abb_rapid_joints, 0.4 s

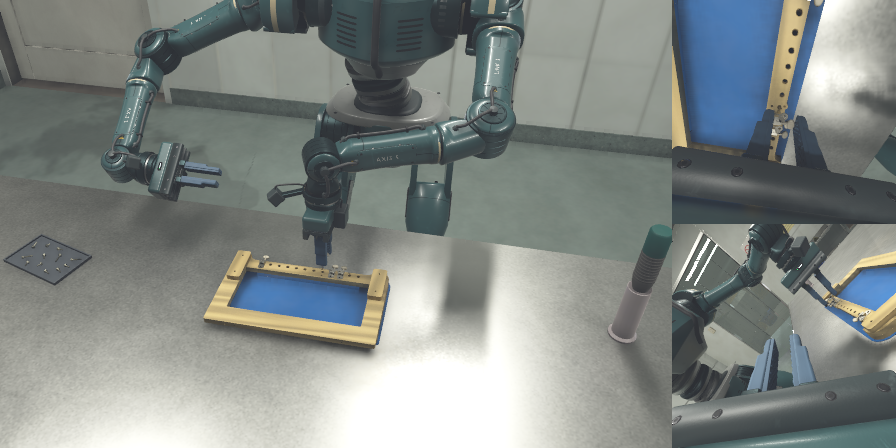R joints 20 66 -46 79 -16 83 -80, 381 -283 140, 2 100 0, 81 -1 -59, 16. L joints 69 5 -84 73 68 -87 -23, 473 -32 62, 0 1 -100, -100 1 0, 24. Torso joints 387. Base. Camera 1362 201 832, -77 -18 -61, -23 97 0
T_ROB_R: MoveAbsJ [19.9,66.1,-45.5,79.4,-16.0,82.6,-80.2], vmax, fine, tool0;
T_ROB_R: g_MoveTo 15.6;
T_ROB_L: MoveAbsJ [68.7,5.0,-84.4,73.0,68.3,-87.4,-22.9], vmax, fine, tool0;
T_ROB_L: g_MoveTo 24.0;
Set_torso [387.4];
Set_base [0.0,0.0,0.0];

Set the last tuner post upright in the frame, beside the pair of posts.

T_ROB_R: MoveAbsJ [19.9,66.0,-45.5,79.4,-15.9,82.6,-80.4], vmax, fine, tool0;
T_ROB_L: MoveAbsJ [68.3,4.9,-84.6,72.7,68.0,-86.9,-22.9], vmax, fine, tool0;
T_ROB_L: g_MoveTo 17.5;
